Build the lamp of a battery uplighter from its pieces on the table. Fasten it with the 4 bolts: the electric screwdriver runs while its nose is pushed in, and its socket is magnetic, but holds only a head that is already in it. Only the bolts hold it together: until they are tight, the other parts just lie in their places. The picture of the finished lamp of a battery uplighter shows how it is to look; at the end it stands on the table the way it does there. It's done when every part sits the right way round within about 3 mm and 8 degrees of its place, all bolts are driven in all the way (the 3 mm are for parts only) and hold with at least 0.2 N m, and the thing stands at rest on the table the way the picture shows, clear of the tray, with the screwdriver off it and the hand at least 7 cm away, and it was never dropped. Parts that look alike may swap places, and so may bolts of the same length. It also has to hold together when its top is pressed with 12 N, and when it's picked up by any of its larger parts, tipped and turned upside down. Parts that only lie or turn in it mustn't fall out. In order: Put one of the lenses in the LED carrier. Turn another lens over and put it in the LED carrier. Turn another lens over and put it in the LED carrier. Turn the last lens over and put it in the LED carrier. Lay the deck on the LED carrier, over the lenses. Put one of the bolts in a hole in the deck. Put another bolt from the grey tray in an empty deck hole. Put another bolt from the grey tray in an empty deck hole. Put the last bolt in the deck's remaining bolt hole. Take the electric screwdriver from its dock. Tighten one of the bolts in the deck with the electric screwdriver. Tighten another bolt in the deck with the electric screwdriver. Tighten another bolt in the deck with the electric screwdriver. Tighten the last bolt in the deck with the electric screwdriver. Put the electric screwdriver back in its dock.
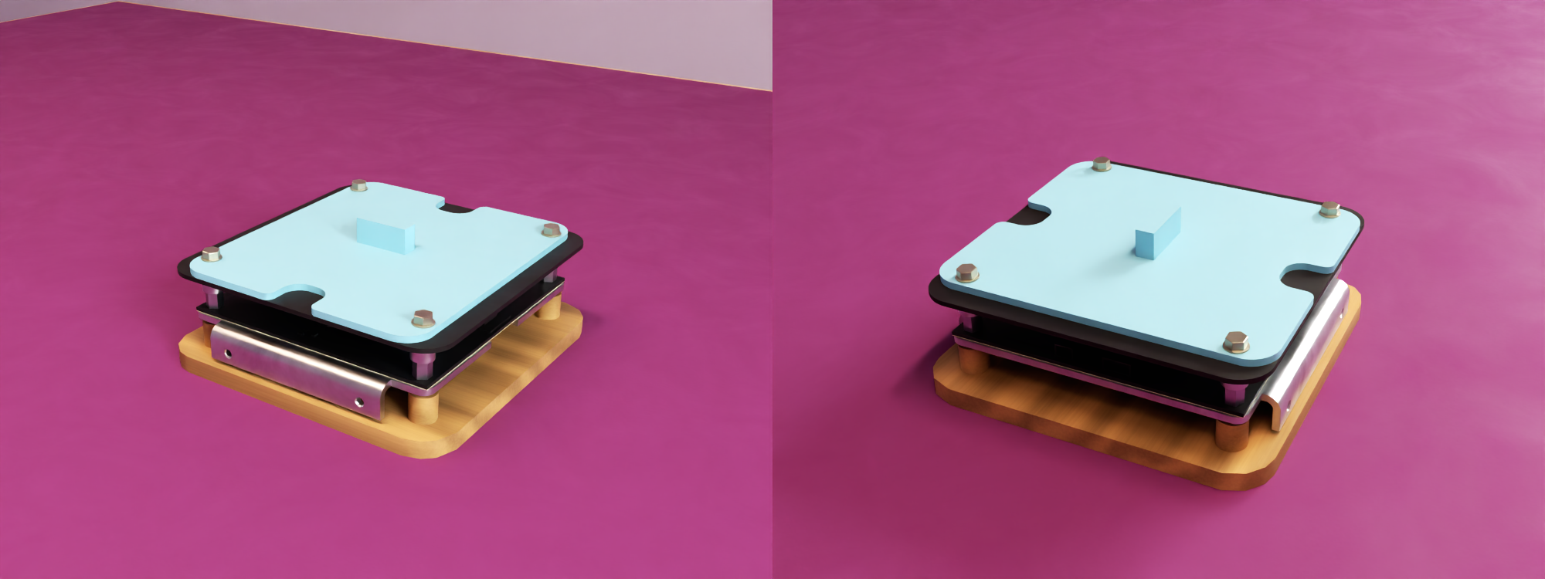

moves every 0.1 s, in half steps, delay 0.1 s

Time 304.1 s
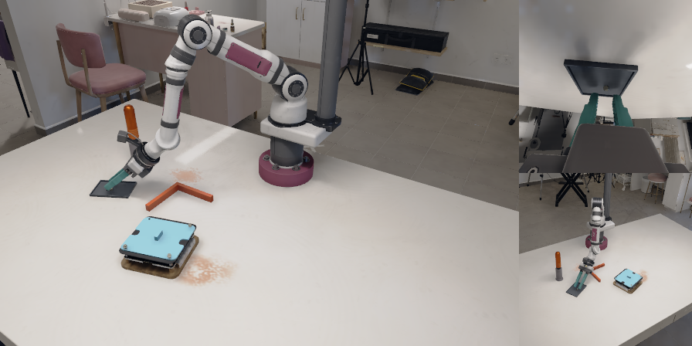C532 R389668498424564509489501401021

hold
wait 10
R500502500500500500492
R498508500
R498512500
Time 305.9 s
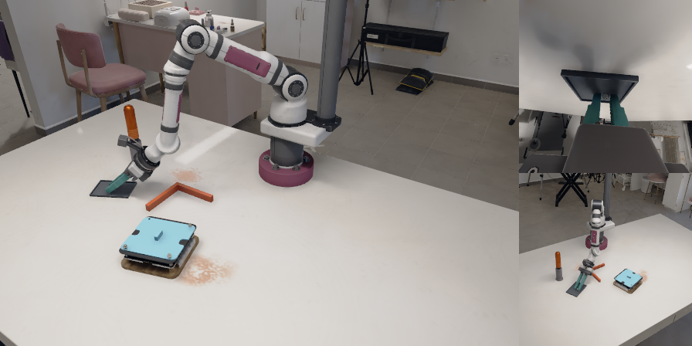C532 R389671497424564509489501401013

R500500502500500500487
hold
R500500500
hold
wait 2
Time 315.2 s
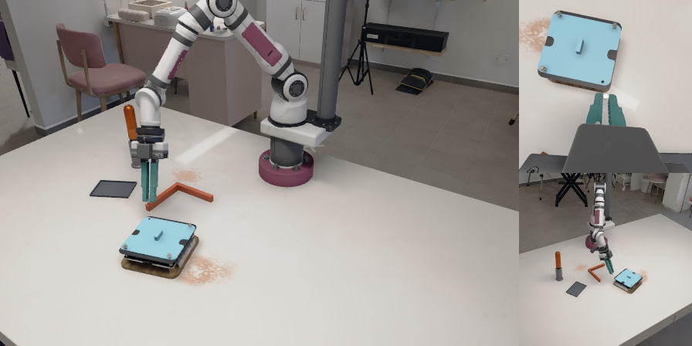C532 R430653455496589455401504517008

R504520477
R503520491
R502512498498500500500
hold
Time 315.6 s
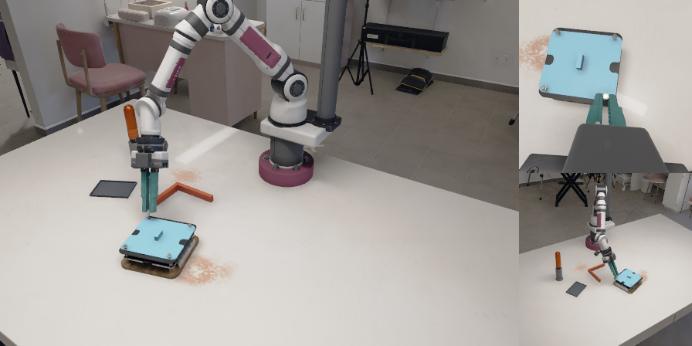C532 R431656449497587452403509521008

hold
hold
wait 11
R498504500
R498506500
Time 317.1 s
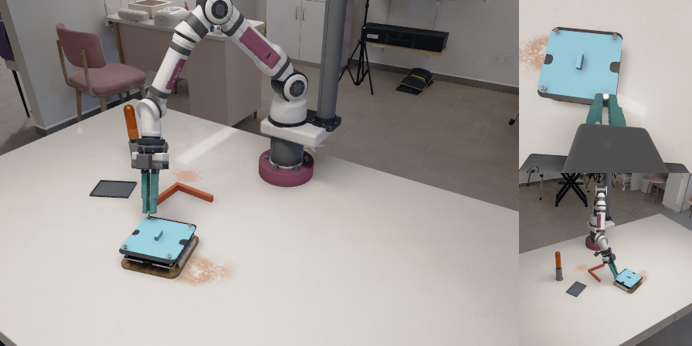C532 R431657449497587451403509521008

R500508500
R500508502
hold
hold
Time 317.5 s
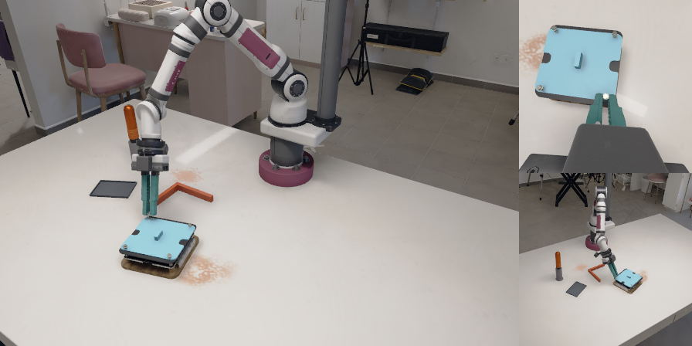C532 R431658449497587451403509521008

hold
hold
hold
hold
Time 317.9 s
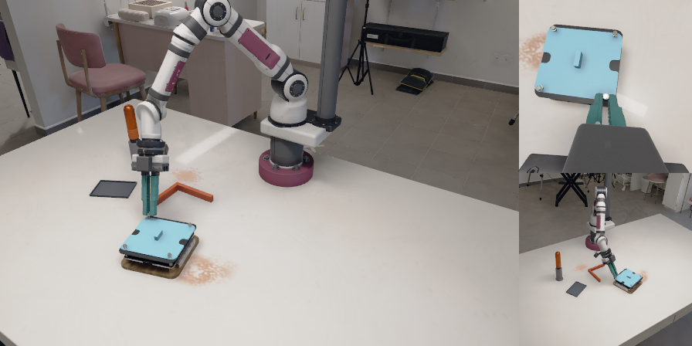C532 R431659449497587451403509521008

hold
hold
hold
hold
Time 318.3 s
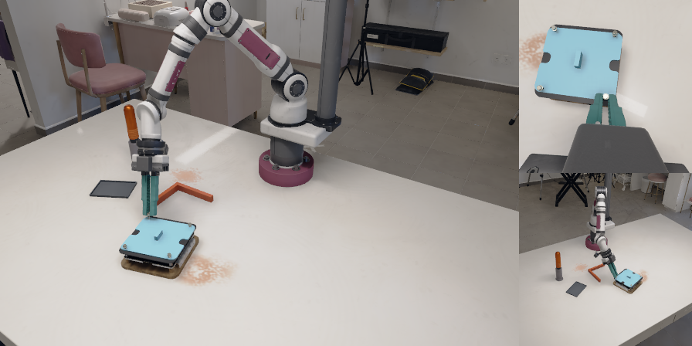C532 R431659449497587451403509521008

R500502498
R500504498
R500504500
hold
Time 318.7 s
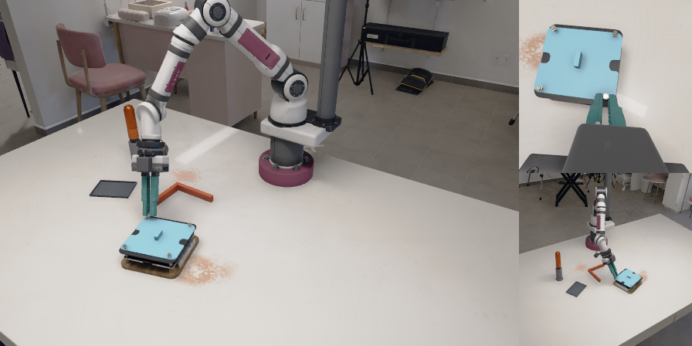C532 R431659449497587451403509521008

hold
hold
hold
hold
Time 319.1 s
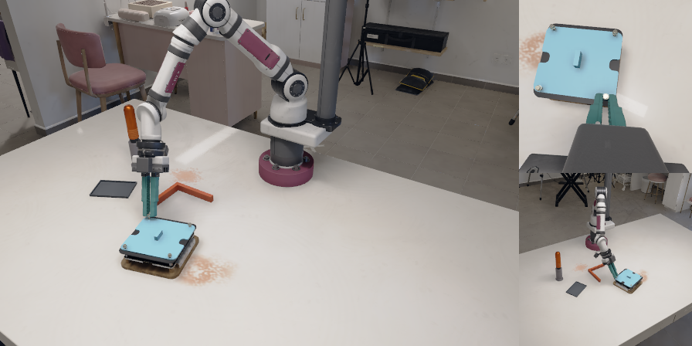C532 R431659449497587451403509521008

hold
hold
R500500498500500500514
R500500498500500500509
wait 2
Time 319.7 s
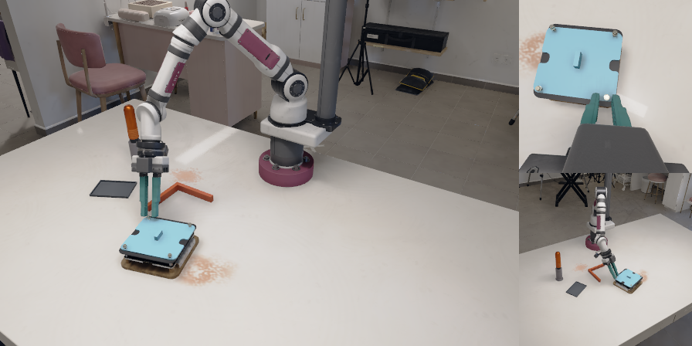C532 R431659449497587451403509521019

hold
hold
hold
hold
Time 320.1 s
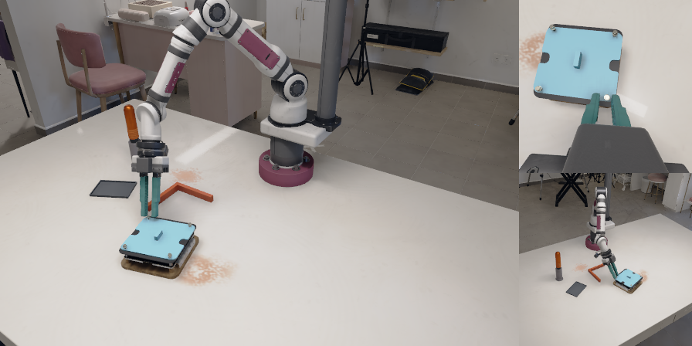C532 R431659449497587451403509521017

hold
hold
hold
hold
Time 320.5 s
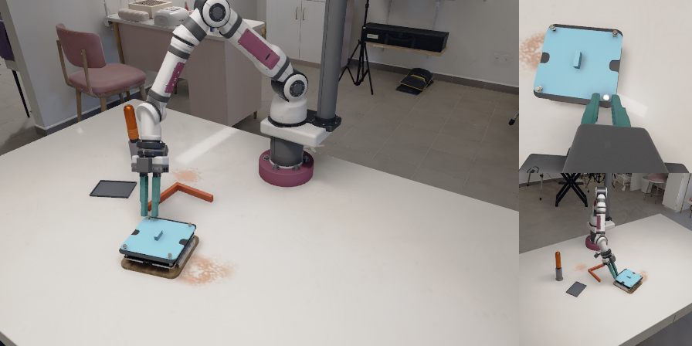C532 R431659449497587451403509521017

hold
hold
hold
hold
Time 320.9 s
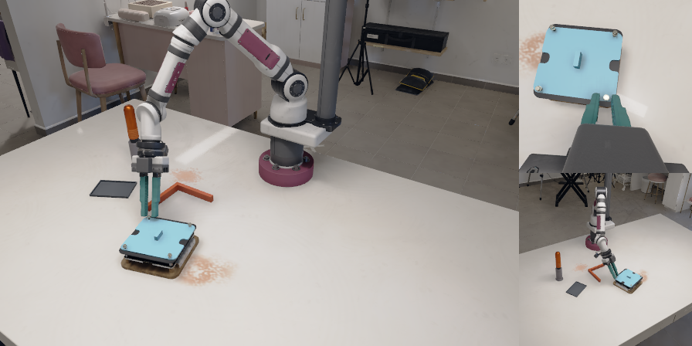C532 R431659449497587451403509521017

hold
hold
hold
hold
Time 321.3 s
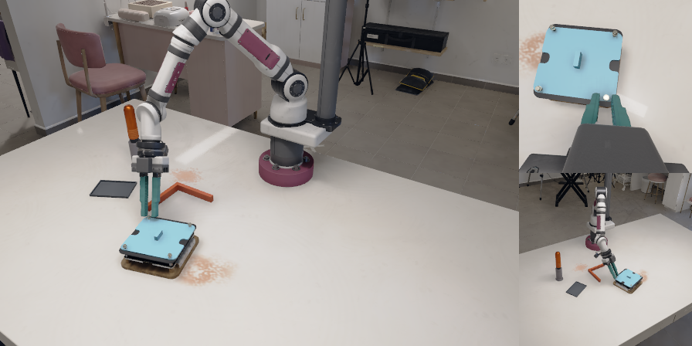C532 R431659449497587451403509521017

hold
hold
hold
hold
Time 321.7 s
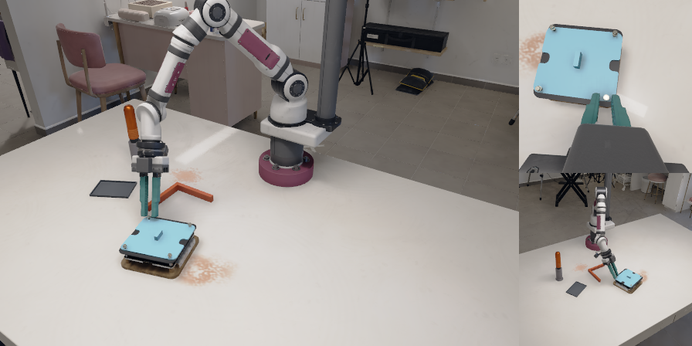C532 R431659449497587451403509521017

hold
hold
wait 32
R500498500
R502484502
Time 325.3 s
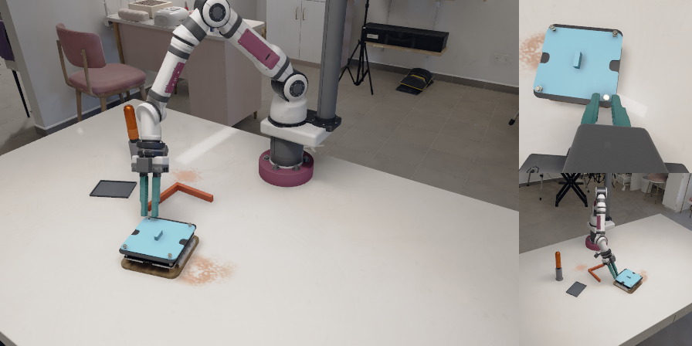C532 R431659449497587451403509521017

R502462502
R500438502502500500500
R501418504504500499539
R498406513508502499500
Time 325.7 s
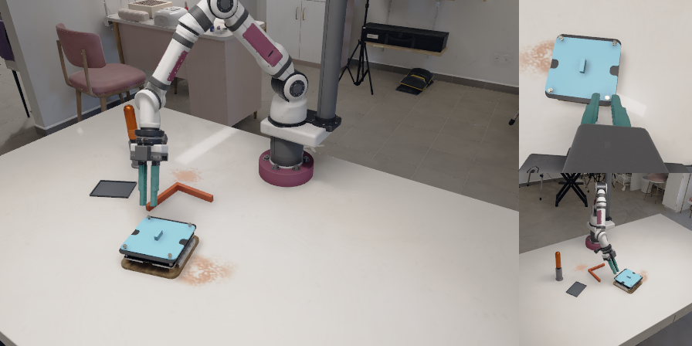C532 R431649449497588452403508522017

R494402523510502498500
R486406535510502498500
R480412544510500498500
R474424558512500498500
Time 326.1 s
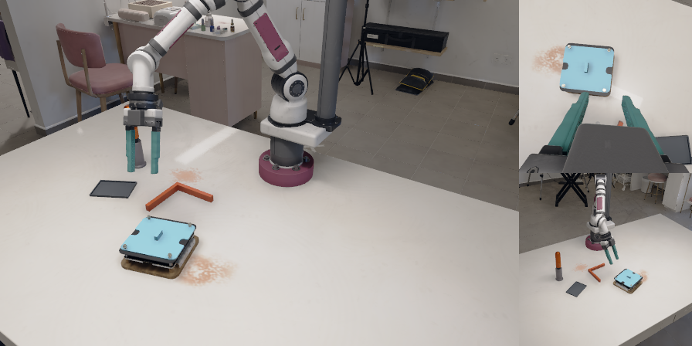C532 R429628455496590457403507524056

R472436570512502500500
R468452583512502500500
R464468592512502498500
R463484596512502498500
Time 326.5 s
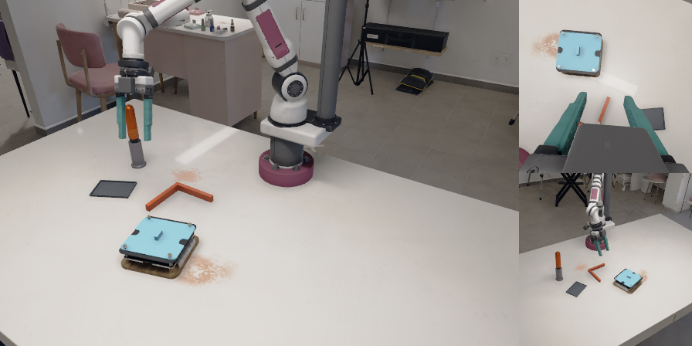C532 R423615471496594465403506526056

R463494600512502500500
R463500600512502500500
R464502602512502500500
R466502602514502499500
